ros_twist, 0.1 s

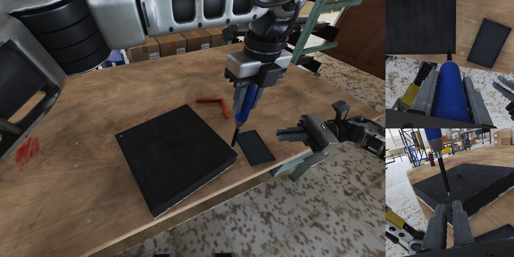R 421 -271 901, 0 99 -10, 100 0 0, 10. L 414 -128 1024, 0 0 -100, 34 -94 0, 31. Base. Head -1 48. Camera 119 -1 1273, 67 -1 -75, -1 -100 0

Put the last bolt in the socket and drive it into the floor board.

right_twist: {linear: {x: 0.000, y: 0.000, z: 0.000}, angular: {x: 0.00, y: 0.00, z: 0.00}}
right_gripper: {position: 0.010}
left_twist: {linear: {x: 0.000, y: 0.003, z: -0.059}, angular: {x: 0.00, y: 0.00, z: 0.00}}
left_gripper: {position: 0.000}
cmd_vel: {linear: {x: 0.000, y: 0.000}, angular: {z: 0.00}}
head: {pan: 0.00, tilt: 0.00}
